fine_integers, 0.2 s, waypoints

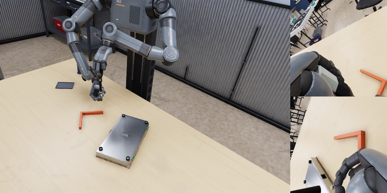R 498 66 109, 32 95 5, 69 -20 -69, 0, tips 17 39 107, 24 51 109, 6 44 68, -13 41 61. L 501 59 279, -2 0 -100, -98 -18 2, 25, tips 17 -28 123, 26 -71 124, 6 -68 125, -14 -42 56. Base. Camera 1315 698 848, -75 -33 -57, -46 88 9
49777,6630,10880,-15480,-3796,-8925,0,1691,3870,10708,2424,5058,10885,560,4384,6826,-1335,4149,6053,50083,5947,27908,24036,-19983,-287,2460,1658,-2827,12298,2568,-7054,12428,560,-6821,12451,-1353,-4250,5637,0,0,0

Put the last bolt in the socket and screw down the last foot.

49705,6675,11159,-15546,-3577,-8707,35,1873,4188,10514,2429,4799,10749,560,4382,6896,-1319,4127,6078,50058,6082,27593,23685,-20401,-293,1076,2140,-6126,10906,2467,-5045,11846,560,-5323,11853,-1325,-4121,5750,0,0,-4
